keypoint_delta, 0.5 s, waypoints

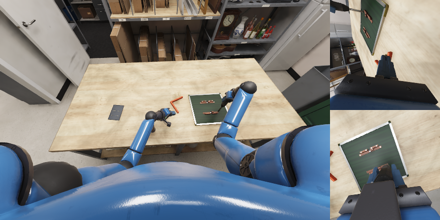R 450 651 478, 4 94 34, 99 0 -11, 37. L 65 740 419, 68 59 45, -55 80 -22, 2. Base. Camera 829, 0 86 52, 100 0 0

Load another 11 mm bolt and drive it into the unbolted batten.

R500500499509500499489500501 L589527510531481473513491487 B500500500
